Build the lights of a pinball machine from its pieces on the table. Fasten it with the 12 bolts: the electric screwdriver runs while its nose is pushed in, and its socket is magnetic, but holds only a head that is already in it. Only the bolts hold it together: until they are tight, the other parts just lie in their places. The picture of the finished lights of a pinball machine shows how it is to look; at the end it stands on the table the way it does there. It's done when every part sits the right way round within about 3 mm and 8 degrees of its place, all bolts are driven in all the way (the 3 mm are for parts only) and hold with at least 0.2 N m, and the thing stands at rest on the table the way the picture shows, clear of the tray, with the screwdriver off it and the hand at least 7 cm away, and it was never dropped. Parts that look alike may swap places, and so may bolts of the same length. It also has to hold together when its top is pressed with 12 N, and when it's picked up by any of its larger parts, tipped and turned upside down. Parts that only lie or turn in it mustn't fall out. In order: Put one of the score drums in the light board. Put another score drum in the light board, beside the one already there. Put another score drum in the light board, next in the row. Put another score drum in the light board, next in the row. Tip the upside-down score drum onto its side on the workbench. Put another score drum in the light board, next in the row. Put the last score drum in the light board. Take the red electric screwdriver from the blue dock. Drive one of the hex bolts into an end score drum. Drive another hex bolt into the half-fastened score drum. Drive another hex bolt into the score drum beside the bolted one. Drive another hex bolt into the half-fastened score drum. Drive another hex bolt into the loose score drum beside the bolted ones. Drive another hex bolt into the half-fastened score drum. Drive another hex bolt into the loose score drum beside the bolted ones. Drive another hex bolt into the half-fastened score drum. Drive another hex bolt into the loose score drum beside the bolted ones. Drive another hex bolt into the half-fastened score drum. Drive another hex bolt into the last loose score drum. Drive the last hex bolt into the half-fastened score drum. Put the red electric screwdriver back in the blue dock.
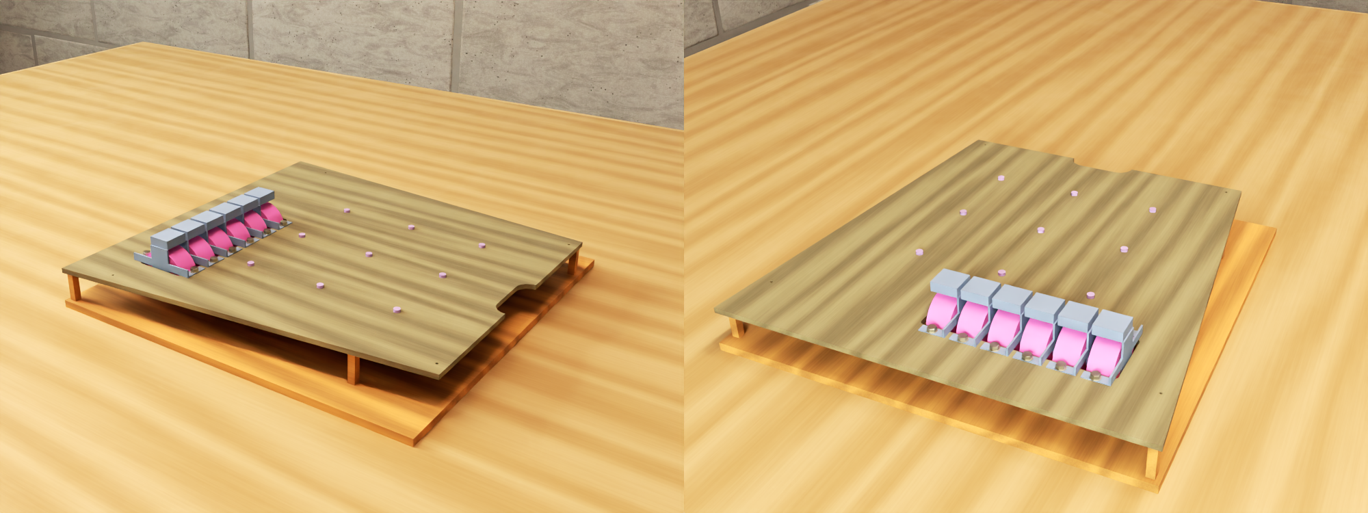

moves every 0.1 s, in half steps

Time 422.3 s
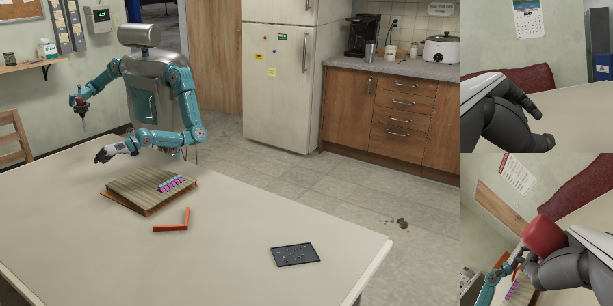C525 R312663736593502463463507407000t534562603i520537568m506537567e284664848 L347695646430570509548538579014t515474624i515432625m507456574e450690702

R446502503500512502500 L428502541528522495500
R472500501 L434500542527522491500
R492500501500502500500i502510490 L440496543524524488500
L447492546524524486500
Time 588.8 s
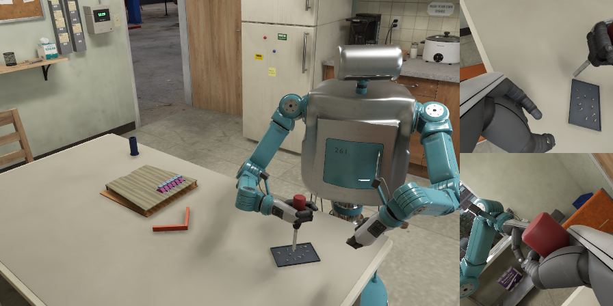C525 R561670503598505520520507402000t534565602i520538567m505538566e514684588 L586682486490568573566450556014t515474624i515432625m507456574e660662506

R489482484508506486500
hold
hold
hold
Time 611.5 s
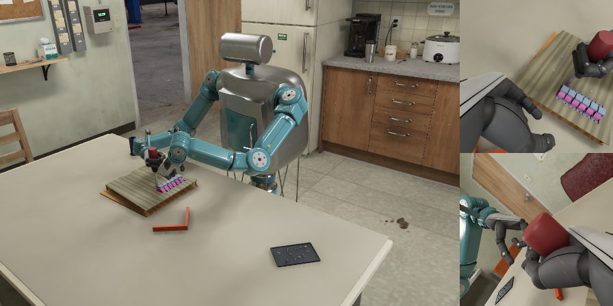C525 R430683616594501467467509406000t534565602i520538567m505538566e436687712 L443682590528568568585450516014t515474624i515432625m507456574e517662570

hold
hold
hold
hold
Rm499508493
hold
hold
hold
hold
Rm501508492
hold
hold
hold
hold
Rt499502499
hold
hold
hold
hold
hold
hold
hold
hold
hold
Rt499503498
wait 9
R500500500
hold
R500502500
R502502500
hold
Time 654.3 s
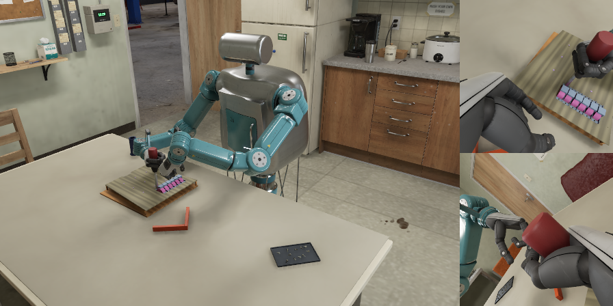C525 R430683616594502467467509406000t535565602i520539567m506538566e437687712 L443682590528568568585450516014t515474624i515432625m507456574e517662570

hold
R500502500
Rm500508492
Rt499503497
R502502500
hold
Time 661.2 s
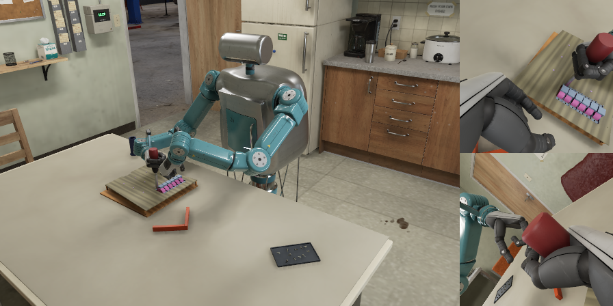C525 R430683616594502467467508406000t535565602i520538567m505538566e437687712 L443682590528568568585450516014t515474624i515432625m507456574e517662570

Rm500508492
R498500500
hold
R498502502
hold
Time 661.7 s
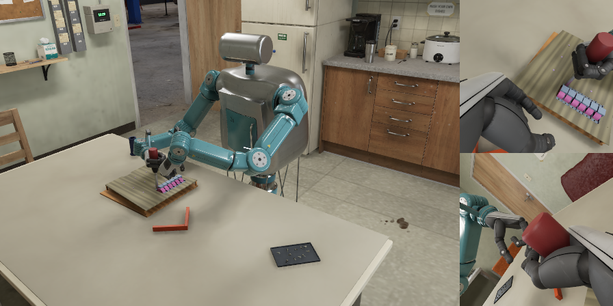C525 R430683616594502467467508406000t535565602i520538567m505538566e437687712 L443682590528568568585450516014t515474624i515432625m507456574e517662570

Rt499503497
hold
hold
Ri502509490
hold
hold
Rt499502499
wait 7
Ri501509490
hold
hold
hold
hold
hold
hold
Rt499502499
hold
hold
R502502498
R503502495
R504502497
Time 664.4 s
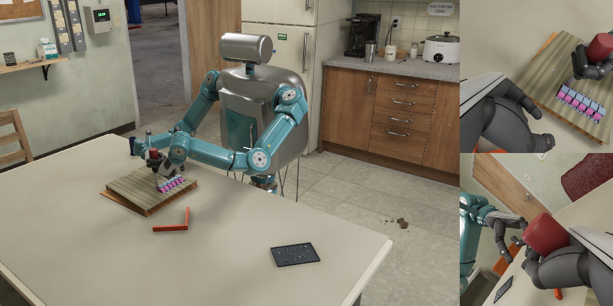C525 R430683616594503467467508406000t535565602i520538567m505538565e437687712 L443682590528568568585450516014t515474624i515432625m507456574e517662570

R504500499
R502500500
R500500498
R498502498
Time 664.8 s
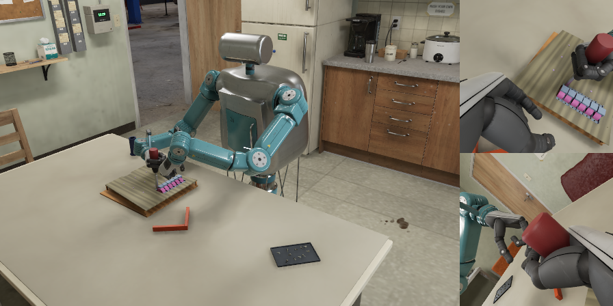C525 R431683616594503467467508406000t534565602i520538567m505538565e437687712 L443682590528568568585450516014t515474624i515432625m507456574e517662570

R498502500
R499502504
R499502504
Rt500502499
hold
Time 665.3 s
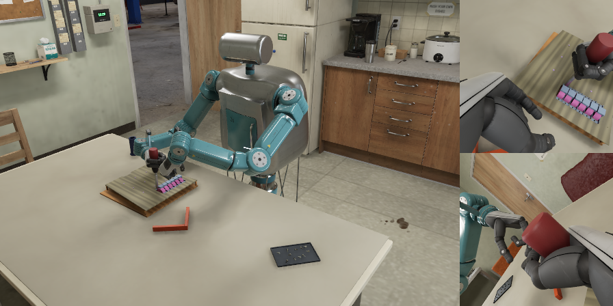C525 R430683616594503467467508406000t535565602i520538567m505538565e437687712 L443682590528568568585450516014t515474624i515432625m507456574e517662570

hold
hold
hold
hold
Ri501509491m500508493
hold
Rt499503499
hold
hold
Rt499503498m501508493
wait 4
Rm500508492
hold
hold
hold
Ri502508490
hold
Rt499503497
hold
Rm499508492
hold
R502502500
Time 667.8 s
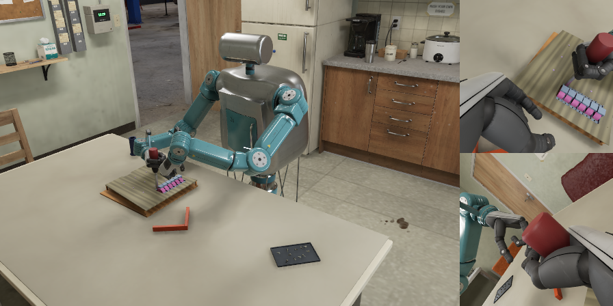C525 R430683616594503467467508406000t535566601i520538567m505538566e437687712 L443682590528568568585450516014t515474624i515432625m507456574e517662570

R502500498t499502499i501509490
R504500497
hold
Rm501508492
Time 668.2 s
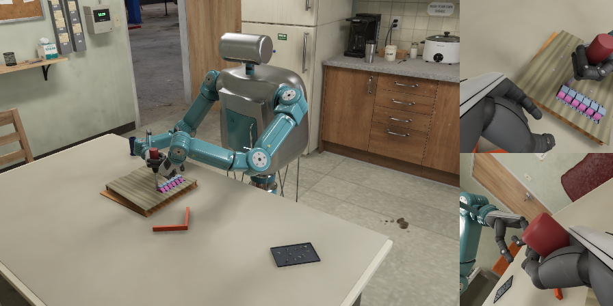C525 R431683616594503467467508406000t535565601i520538567m505538565e437687712 L443682590528568568585450516014t515474624i515432625m507456574e517662570

R498502498
hold
R498500500m500508493
R498500502
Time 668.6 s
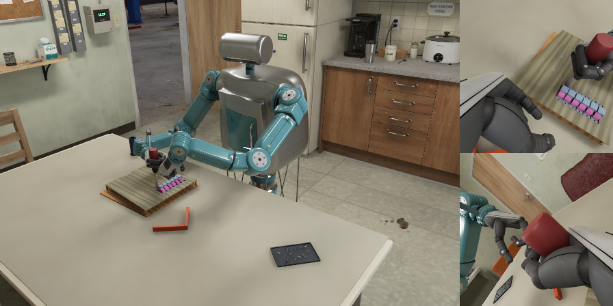C525 R430683616594503467467509406000t535565601i520538567m506538565e437687712 L443682590528568568585450516014t515474624i515432625m507456574e517662570

R499500504
hold
hold
hold
Rt499502499
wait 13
Rm500508492
hold
hold
hold
hold
hold
hold
hold
hold
hold
R500500498
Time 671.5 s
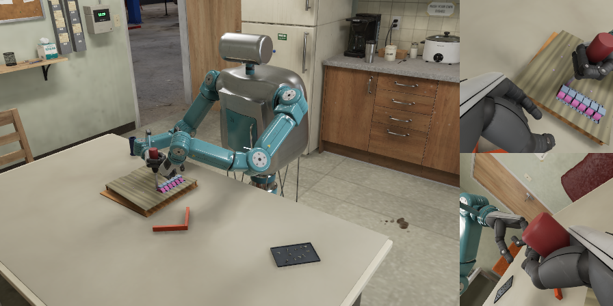C525 R430683616594502467467508406000t535565602i520538567m505538566e437687712 L443682590528568568585450516014t515474624i515432625m507456574e517662570

R497500496
R498500498
R498500502
hold
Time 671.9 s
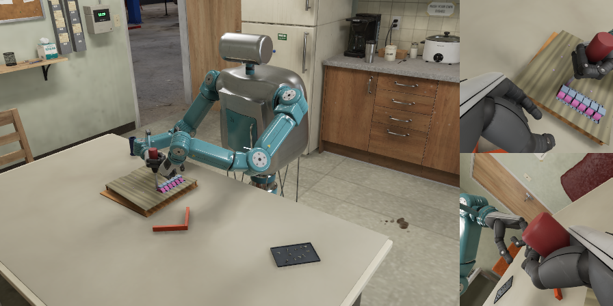C525 R430683616594502467467509406000t535565602i520538567m505538566e437687712 L443682590528568568585450516014t515474624i515432625m507456574e517662570

hold
Ri501509490
hold
hold
Rt500502499
hold
hold
hold
hold
hold
Rt499502499
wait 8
Rm501508493
hold
Rt499503498
hold
hold
hold
R502500500m500508492
hold
R500502498
R498502500
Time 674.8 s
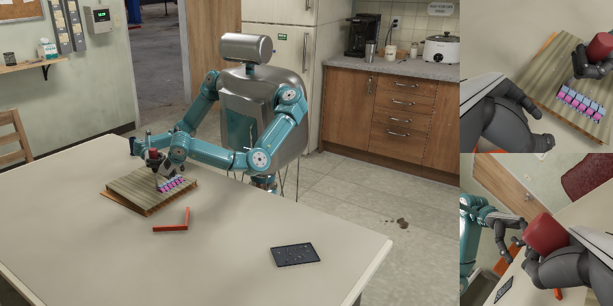C525 R430683616594502467467508406000t535565602i520538567m506538566e437687712 L443681590528568568585450516014t515474624i515432625m507456574e517662570

hold
hold
R500502502m500508492
hold
hold
hold
hold
hold
Rm499508492
hold
hold
hold
hold
hold
Rm501508492
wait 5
Ri502508490
hold
hold
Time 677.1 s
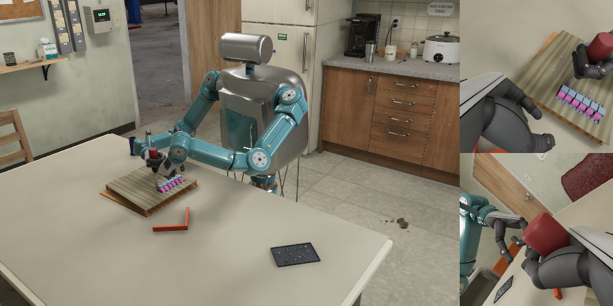C525 R430683616594502467467508406000t535565602i520538567m506538566e437687712 L443682590528568568585450516014t515474624i515432625m507456574e517662570

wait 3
R500500500
R500498500
R500496500500500500500
R500494500
R500490500
R500486500m500508493
R500486500
